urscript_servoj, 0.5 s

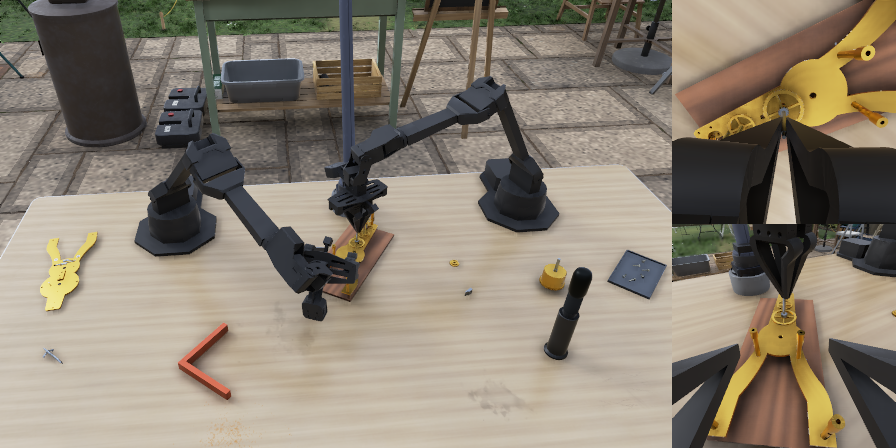R joints 37 44 70 57 101 -126, 317 -68 97, -80 43 -41, 45 89 5, 66. L joints 73 31 72 1 76 103, 203 -8 84, -1 -2 -100, 50 -87 1, 3. Camera 1282 -183 918, -79 9 -60, 11 99 0
servoj([0.6420, 0.7654, 1.2239, 0.9956, 1.7582, -2.2007]) # right
rq_move(1) # right
servoj([1.2746, 0.5359, 1.2643, 0.0146, 1.3285, 1.7954]) # left
rq_move(244) # left

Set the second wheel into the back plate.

servoj([0.6424, 0.7661, 1.2252, 0.9954, 1.7579, -2.2009]) # right
servoj([1.2751, 0.5390, 1.2798, 0.0145, 1.3092, 1.7956]) # left
rq_move(255) # left
